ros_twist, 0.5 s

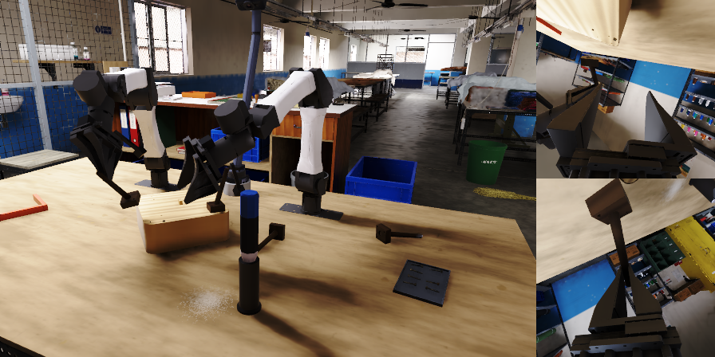R 527 -57 959, 62 41 -67, -22 91 35, 11. L 461 110 925, 61 -65 -45, 67 73 -15, 72. Camera 1135 604 1220, -88 -37 -30, -39 92 2

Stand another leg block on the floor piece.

right_twist: {linear: {x: -0.062, y: 0.102, z: 0.004}, angular: {x: -0.02, y: -0.54, z: 0.44}}
right_gripper: {position: 0.001}
left_twist: {linear: {x: 0.000, y: 0.000, z: 0.000}, angular: {x: 0.00, y: 0.00, z: 0.00}}
left_gripper: {position: 0.072}
